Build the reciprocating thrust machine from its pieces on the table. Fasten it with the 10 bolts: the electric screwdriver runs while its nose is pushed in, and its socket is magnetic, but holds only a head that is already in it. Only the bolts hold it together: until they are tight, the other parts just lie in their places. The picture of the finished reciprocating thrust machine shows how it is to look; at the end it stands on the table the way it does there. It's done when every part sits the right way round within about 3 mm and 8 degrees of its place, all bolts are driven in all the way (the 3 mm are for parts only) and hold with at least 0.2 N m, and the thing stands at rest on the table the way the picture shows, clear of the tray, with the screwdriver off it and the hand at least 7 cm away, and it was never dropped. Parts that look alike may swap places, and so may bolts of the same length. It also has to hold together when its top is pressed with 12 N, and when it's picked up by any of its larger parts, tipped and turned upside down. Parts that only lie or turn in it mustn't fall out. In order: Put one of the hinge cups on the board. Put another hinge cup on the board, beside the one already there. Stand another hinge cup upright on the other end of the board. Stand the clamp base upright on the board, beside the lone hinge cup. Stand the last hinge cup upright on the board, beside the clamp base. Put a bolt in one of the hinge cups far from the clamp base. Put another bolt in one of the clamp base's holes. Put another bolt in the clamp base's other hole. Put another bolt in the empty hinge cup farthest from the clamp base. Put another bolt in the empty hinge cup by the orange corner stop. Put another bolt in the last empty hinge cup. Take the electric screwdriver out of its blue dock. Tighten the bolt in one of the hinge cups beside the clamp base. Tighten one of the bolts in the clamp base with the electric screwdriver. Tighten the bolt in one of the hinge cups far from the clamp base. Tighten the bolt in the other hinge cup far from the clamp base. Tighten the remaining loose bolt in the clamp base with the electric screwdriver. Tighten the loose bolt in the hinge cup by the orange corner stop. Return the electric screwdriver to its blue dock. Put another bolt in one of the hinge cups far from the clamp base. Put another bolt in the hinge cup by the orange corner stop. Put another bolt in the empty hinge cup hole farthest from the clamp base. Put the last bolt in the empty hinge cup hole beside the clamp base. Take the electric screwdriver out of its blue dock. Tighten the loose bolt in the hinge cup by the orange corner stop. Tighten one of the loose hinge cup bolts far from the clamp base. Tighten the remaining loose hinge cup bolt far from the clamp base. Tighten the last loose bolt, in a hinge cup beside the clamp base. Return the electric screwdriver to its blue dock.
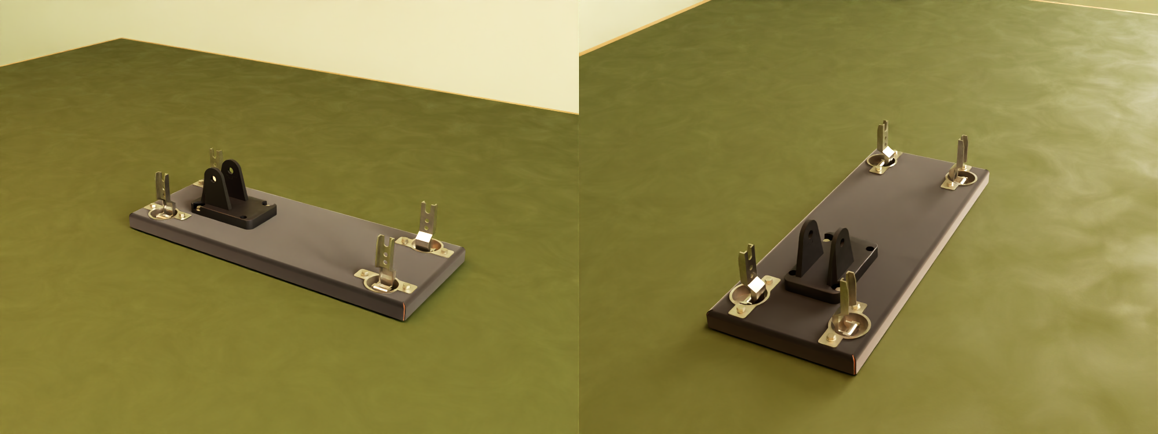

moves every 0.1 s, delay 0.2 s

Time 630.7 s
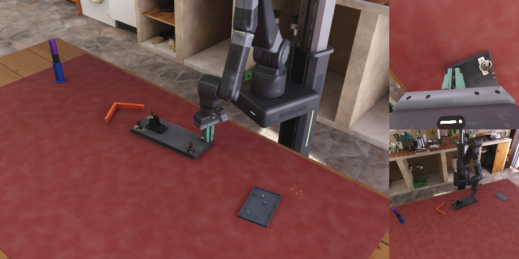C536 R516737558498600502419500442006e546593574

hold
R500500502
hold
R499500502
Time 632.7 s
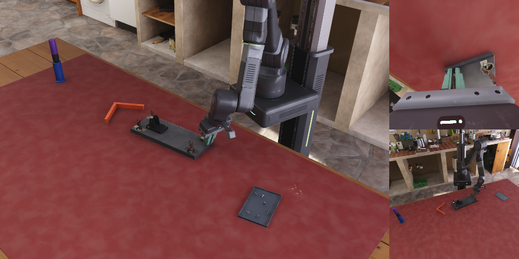C536 R516739558481594527419500442006e552598564

hold
hold
R501498501
R501498501500500500514
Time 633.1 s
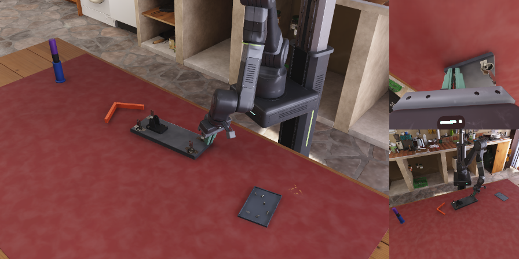C536 R516739558481594527419500442006e552598564

R501499501500500500506
hold
hold
hold
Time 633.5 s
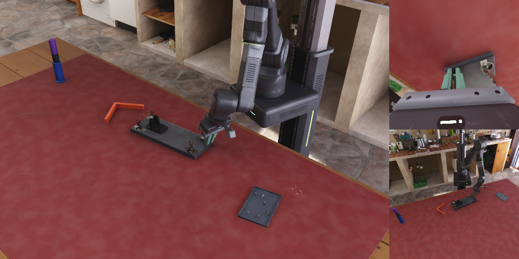C536 R516739558481594527419500442020e552598564

hold
R500499501
R500498501
R500496500
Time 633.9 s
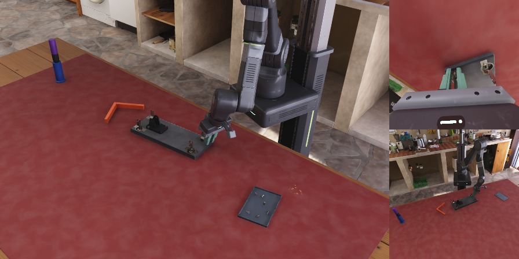C536 R516739558481594527419500442012e552598564

R501492500
R502488499
R502482499
R502479499
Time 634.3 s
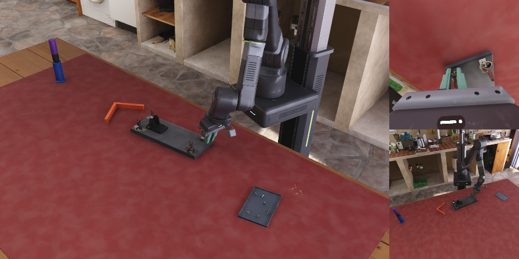C536 R516736558481594527419500442012e553597565

R502481499
R502487499
R501493499
R500498500
